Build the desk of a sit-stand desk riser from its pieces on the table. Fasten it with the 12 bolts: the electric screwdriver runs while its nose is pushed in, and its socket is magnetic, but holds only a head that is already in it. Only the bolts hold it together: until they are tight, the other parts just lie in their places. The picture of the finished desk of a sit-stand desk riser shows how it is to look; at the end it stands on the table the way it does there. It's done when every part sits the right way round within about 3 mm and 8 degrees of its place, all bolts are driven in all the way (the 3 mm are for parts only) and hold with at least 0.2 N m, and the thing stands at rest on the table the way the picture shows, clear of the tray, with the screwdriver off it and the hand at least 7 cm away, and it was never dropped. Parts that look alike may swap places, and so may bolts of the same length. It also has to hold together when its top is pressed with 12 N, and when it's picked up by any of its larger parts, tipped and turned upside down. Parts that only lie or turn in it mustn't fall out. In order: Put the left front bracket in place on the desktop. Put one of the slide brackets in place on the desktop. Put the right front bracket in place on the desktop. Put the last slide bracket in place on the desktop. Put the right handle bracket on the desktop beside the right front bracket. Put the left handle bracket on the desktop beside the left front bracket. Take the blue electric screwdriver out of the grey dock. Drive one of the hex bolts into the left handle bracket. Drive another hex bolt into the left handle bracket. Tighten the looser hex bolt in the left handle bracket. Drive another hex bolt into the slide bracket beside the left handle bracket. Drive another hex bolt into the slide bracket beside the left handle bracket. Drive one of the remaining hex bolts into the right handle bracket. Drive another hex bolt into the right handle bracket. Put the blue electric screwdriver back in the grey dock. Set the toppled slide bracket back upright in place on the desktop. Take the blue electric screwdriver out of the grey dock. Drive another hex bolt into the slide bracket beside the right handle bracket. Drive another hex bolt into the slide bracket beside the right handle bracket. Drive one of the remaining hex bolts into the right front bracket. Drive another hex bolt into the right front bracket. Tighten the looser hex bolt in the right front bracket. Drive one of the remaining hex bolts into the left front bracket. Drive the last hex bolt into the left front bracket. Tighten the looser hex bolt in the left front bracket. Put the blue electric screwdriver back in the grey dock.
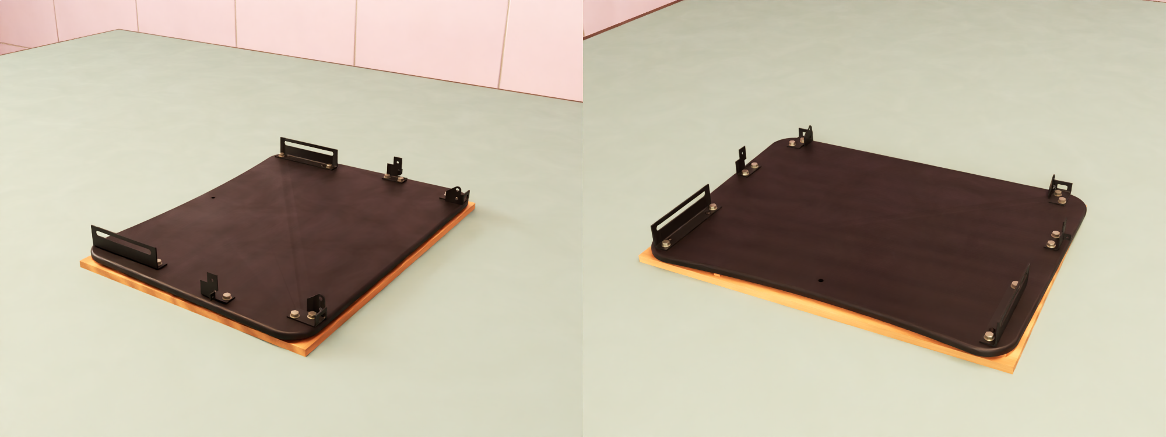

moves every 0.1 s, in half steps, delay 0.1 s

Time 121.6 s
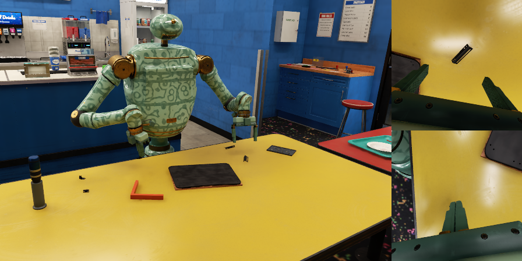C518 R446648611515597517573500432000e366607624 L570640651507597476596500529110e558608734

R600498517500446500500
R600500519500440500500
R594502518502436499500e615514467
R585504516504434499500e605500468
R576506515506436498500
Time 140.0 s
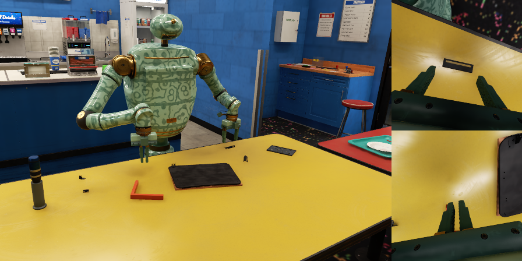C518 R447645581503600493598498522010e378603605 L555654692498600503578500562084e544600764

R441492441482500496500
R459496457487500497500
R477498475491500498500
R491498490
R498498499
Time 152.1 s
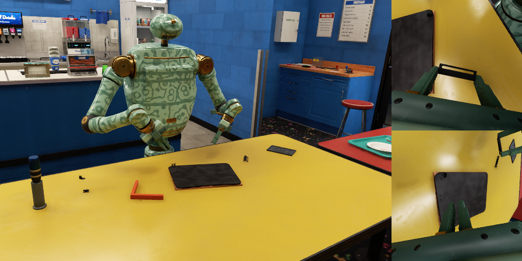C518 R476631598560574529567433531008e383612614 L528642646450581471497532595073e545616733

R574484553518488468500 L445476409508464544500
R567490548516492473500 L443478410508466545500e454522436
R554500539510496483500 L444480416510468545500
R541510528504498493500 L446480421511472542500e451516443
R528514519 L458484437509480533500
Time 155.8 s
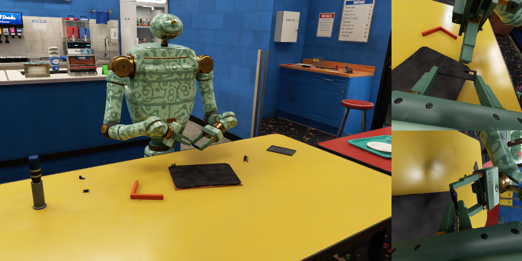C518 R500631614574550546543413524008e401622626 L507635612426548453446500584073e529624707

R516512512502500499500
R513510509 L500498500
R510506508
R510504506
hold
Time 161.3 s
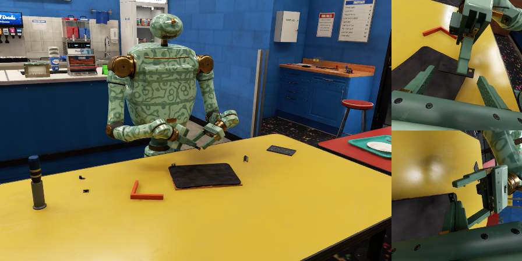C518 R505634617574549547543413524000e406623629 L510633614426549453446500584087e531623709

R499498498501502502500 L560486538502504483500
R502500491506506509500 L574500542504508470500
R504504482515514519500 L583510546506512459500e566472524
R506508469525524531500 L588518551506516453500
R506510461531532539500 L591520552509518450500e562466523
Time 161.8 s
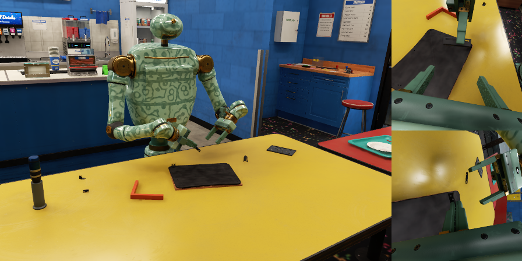C518 R506635614572553545553416513000e406622627 L528632625439568459454511588087e545618715

R508512459535538545500 L593518552512518451500
R508512454535542545500e527484462 L593518552512520451500e553464519
R510510452533544545500 L589518553514522453500
R506510453530546544500 L589518555517522454500e538468519
R500512454530548542500 L591518554519524454500
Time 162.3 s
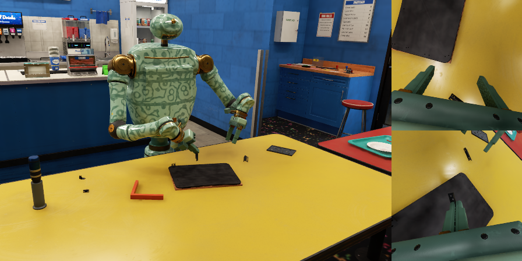C518 R509637602563568539578449464000e412618616 L553637640471593477479517596087e560609722

R496510455530550542500 L586518551520524457500e526476514
R492510456527550540500 L583516548520522459500
R493510458525552539500 L573514540520520466500
R492510456523554539500e520480476 L549510528514514475500e505492505
R490512455521556538500 L527504517508506485500
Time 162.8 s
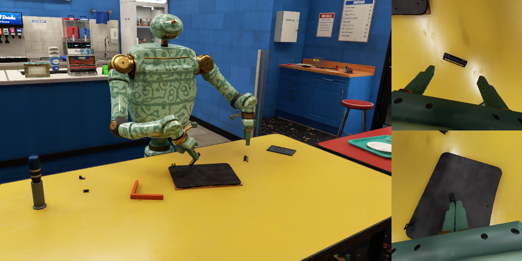C518 R509641589551581531561492421000e417612606 L575641652504600497503503600087e567602726

R485512460520558536500
R480512466518560535500 L501500502
R477512469515560533500
R475510469513560532500
R473512470511562532500e506490492
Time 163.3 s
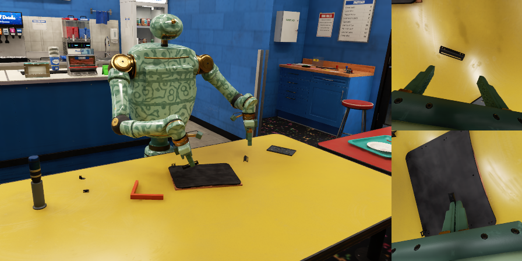C518 R504645578536591521507520402000e420607601 L577642654508600499505500600087e567602726

R472512472510564530500
R472510474507564527500
R469510475505564526500
R466512480503564526500
R465512485502566524500 L500500500500502500500
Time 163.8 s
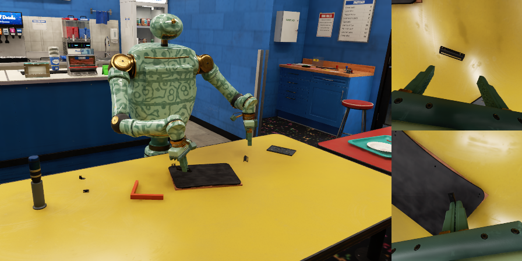C518 R496649569520597511444521420000e421605599 L577642653508600499505500600087e567602726

R465512487500568523500
R463514487497566521500e497506505
R464512489495562520500
R471508491494552516500
R480506493495536512500
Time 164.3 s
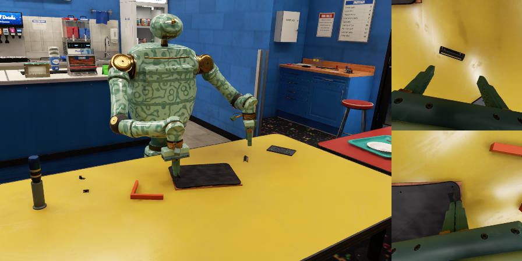C518 R485653565504600502406504467000e419606599 L577642653508600499506500600087e567602726

R489504497498522507500
R496502499
hold
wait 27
R502500499
R506506500
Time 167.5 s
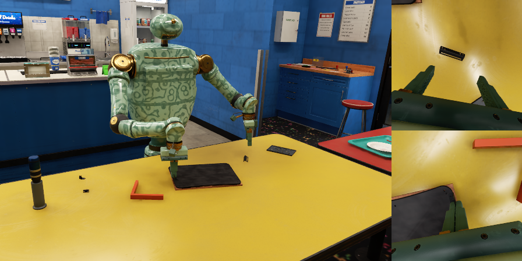C518 R483654564500600500402500480000e419606599 L577642653508600499506500600087e567602726

R512512499
R518520499498500499500
R521524501
R513522501
R504516501
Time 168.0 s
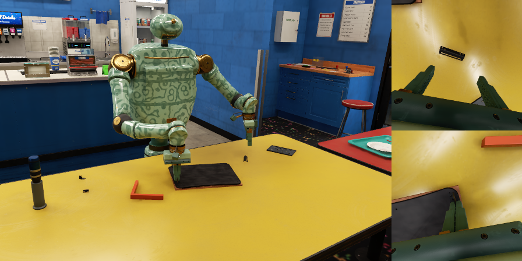C518 R487658564500600499402500480000e423606600 L577642653508600499506500600087e567602726

R502512501
R500508500
R500502500
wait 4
R500502500500502500500
hold
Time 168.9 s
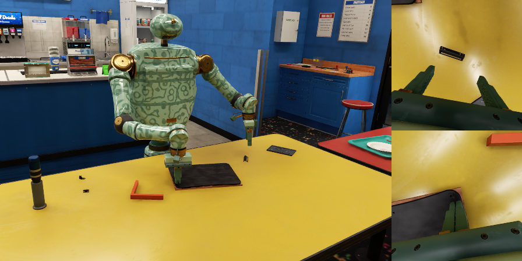C518 R488661564500600499402500480000e423606601 L577642653508600499506500600087e567602726

hold
hold
hold
hold
hold
hold
hold
hold
hold
hold
hold
hold
hold
hold
R501500502
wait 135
R500500500500500500514
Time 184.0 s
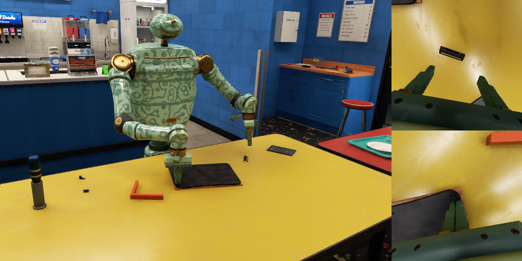C518 R487661564500600499402500481000e424606601 L577642653508600499506500600087e567602726

R500500500500500500509
hold
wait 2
R502498501
R504498501
hold
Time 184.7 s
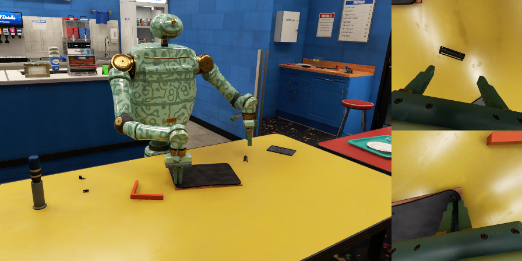C518 R488661564500600499402500481008e424606601 L577642653508600499506500600087e567602726

R500500500
hold
R498500501
R496498501
R496496499
R496494499
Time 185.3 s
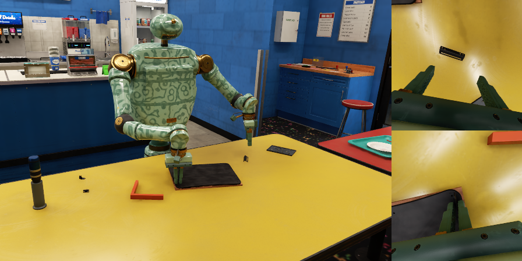C518 R488661564500600499402500481008e424606601 L577642653508600499506500600087e567602726

R496490501
R499480502
R499466502
R501448502
R500436500
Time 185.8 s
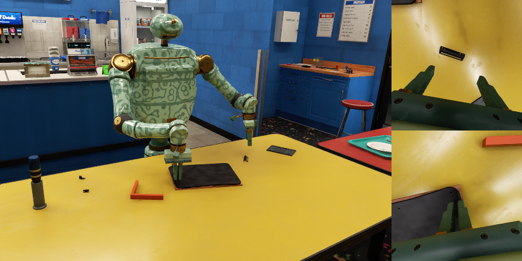C518 R487655564500600499402500481008e423606600 L577642653508600499506500600087e567602726

R498428499500498500500
R487428499500496500500
R464442504501490502500
R438462506501484502500e433482473 L498498501
R413480507502478501500
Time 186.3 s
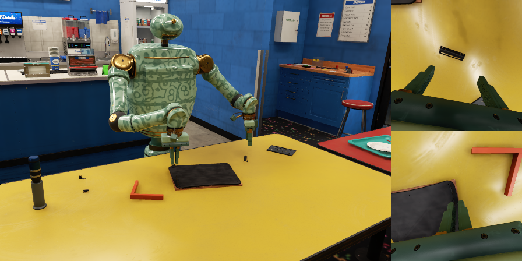C518 R482638565500600498403500475008e419602595 L577642653508600499506500600087e567602726

R398490507502474501500
R395494510502472501500
R393494512502470501500
R394496514502470501500
R392498513502472501500e402490535
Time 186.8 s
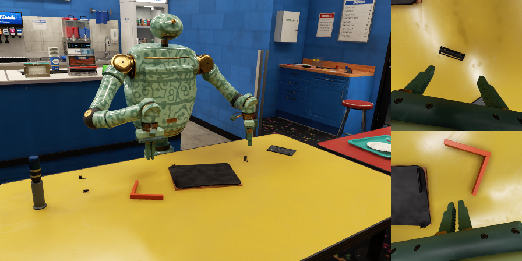C518 R455635567501600498412500452008e392599594 L577642653508600499506500600087e567602726

R392500513502472501500
R393500512501472502500
R393498510501472502500e412478549
R392498508501470502500
R395502510501470502500e425478561
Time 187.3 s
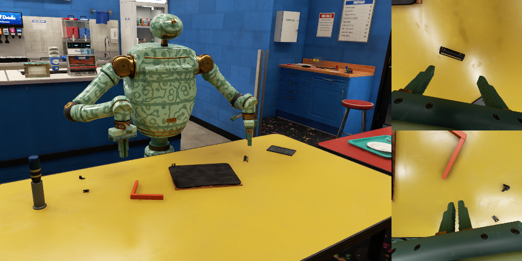C518 R427634570501600499428500430008e366595605 L577642653508600499506500600087e567602726

R398508513501472502500
R402522514501474502500e457508580
R408536510501474502500
R409550508501476502500
R410558505501478502500e511544580
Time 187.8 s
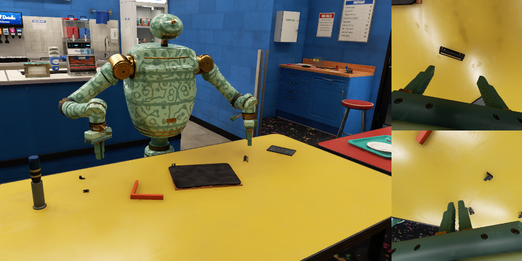C518 R401640573502600499449500414008e352595626 L577642654508600499506500600087e567602726

R415560508501478502500
R428552509501480502500
R446536508499486502500
R466522505499492502500
R484510502
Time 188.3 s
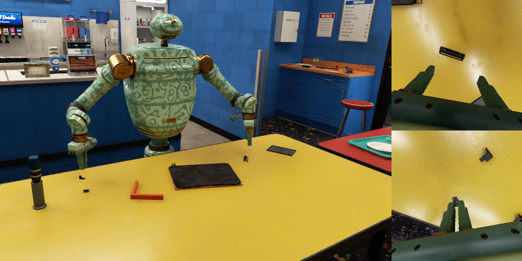C518 R382653575502600499464500407008e354603642 L577642653508600499506500600087e567602726

R494504502
hold
hold
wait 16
R500502500
R501508502
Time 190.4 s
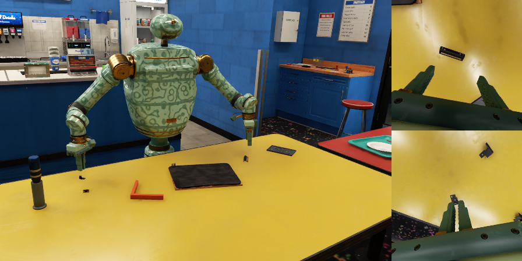C518 R381654575501600499465500407008e355604644 L577642653508600499506500600087e567602726

R499518502
R496526501501500502500
R496528501e518516506
R499524502
R501518502
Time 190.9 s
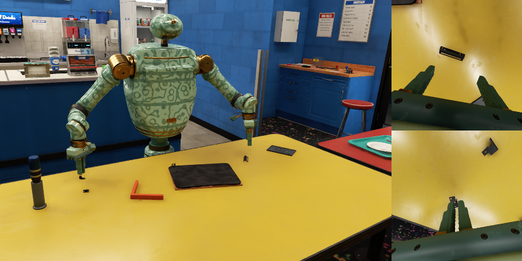C518 R381659575500600500465500407008e357606645 L577642653508600499506500600087e567602726

R500514500
R498512501
R498508501
hold
R498500501
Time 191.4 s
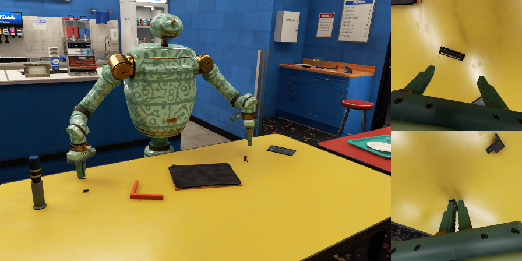C518 R381663575500600500464500407008e359608646 L577642653508600499506500600087e567602726

R498500501500500500492
hold
hold
hold
hold
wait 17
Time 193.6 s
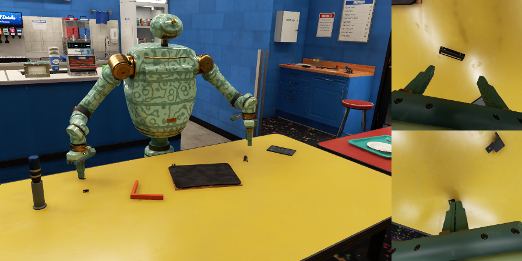C518 R380663575500600500464500407000e359608646 L577642653508600499506500600087e567602726

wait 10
R501494502
R501486502
R500472500
R499452498
R499440498e475476486
R500438500
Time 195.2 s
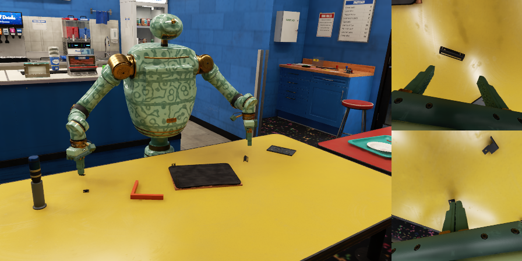C518 R380657575500600499465499407000e356605645 L577642653508600499506500600087e567602726

R502450501
R501474502
R500494500
hold
hold
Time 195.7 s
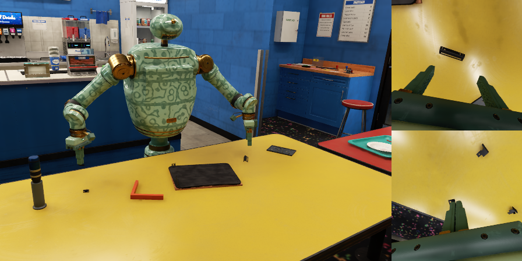C518 R381647575500600499464500407000e351600642 L577642653508600499506500600087e567602726

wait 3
B500500501
B501500509
B501500522
B502499535
B503499547
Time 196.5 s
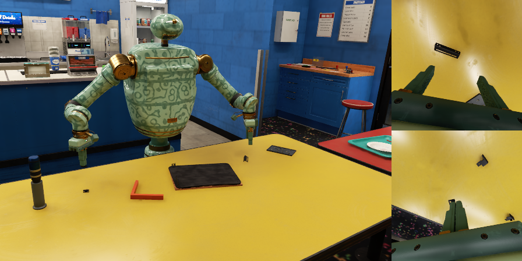C518 R386647572500600500469500405000e353600639 L579642659508600500501500600087e566602730

B503499558
B504499566
B505499571
B504500572
B504500570
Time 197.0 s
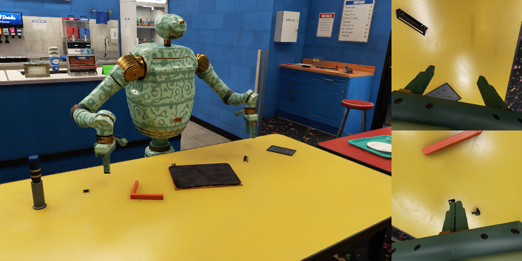C518 R418647557500600500492500400000e369600616 L585642688508600501477500597087e557602752

B504499565
B503499557
B503499546
B502499534
B501500520
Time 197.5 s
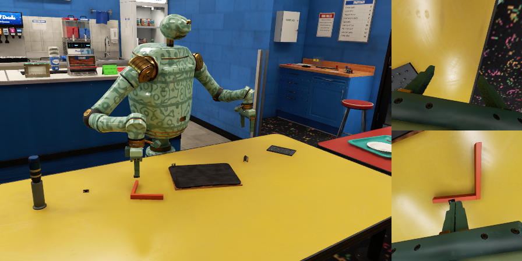C518 R449647551500600500514500401000e390600597 L584642715507600503457501590087e541602773

hold
hold
hold
hold
hold
hold
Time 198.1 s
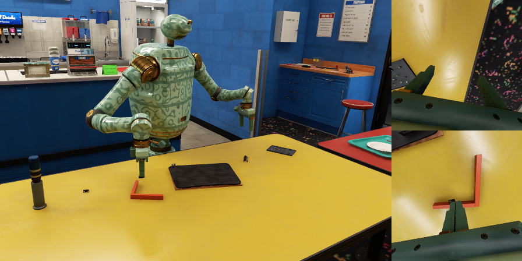C518 R453647551500600500516500401000e394600595 L583642717507600503455500589087e539602776

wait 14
R501500502
R511500510500504500500
R526500518500512500500
R549502535500520500500
R569506550500530500500e528510480
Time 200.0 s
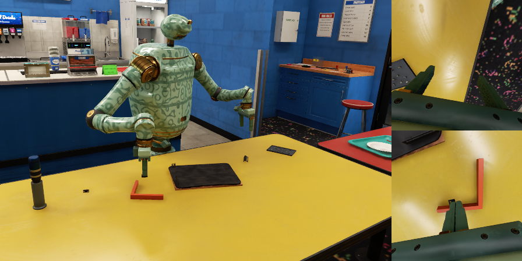C518 R457647554500600500510500400000e394600594 L583642717507600503455500589087e539602776

R580504559500536500500
R583502563499538498500e545514474
R584502565501538498500
R584504565501538498500e565522480
R586502564499538498500
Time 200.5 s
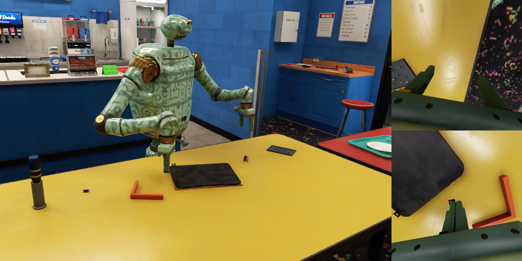C518 R479649570500600499476499403000e405603586 L583642717507600503455500589087e539602776

R589500563499538498500e583528492
R589500563501538498500
R590500565501538498500e593530506
R590500565501538498500
R590498565501538498500
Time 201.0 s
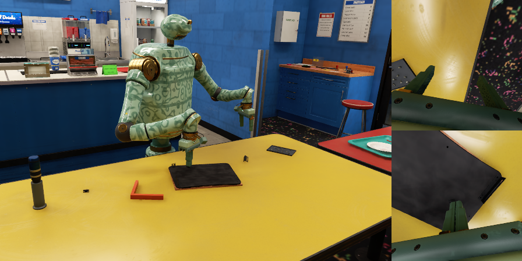C518 R502649587500600499443499418000e428610585 L583642717507600503455500589087e539602776

R587496563501538498500e595504508
R587496562501538498500
R587498562501538498500
R588500565501538498500
R588504565499538498500
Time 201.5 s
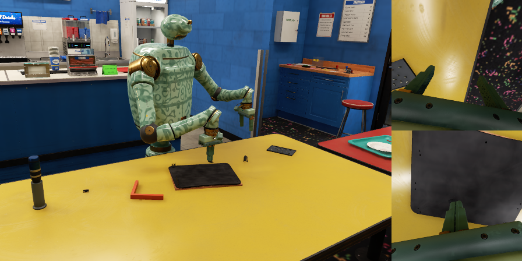C518 R526649604500600499417499444000e455612589 L583642717507600503455500589087e539602776

R586508566499538498500e584502565
R584510565501536498500
R578508560501534498500
R560506546501526498500
R537504531501516498500
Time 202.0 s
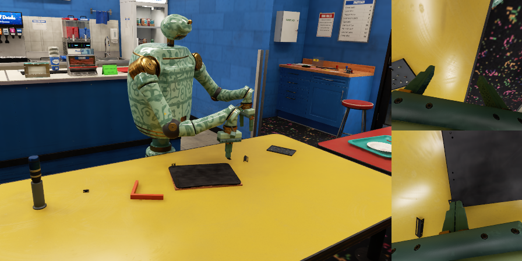C518 R548651621499600499403499475000e478611605 L583642717507600503455500589087e539602776

R517500516499508498500
R503500505
hold
hold
hold
hold
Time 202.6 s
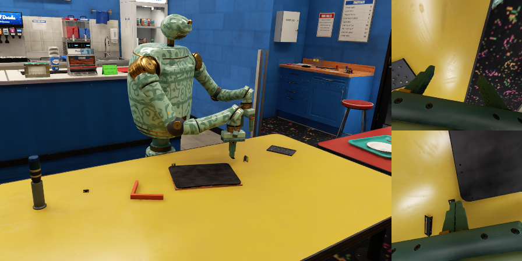C518 R552652623500600499402500480000e482610609 L583642717507600503455500589087e539602776

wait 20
R494502500
R487506497
R474512497502502499500
R462514496
R460518496
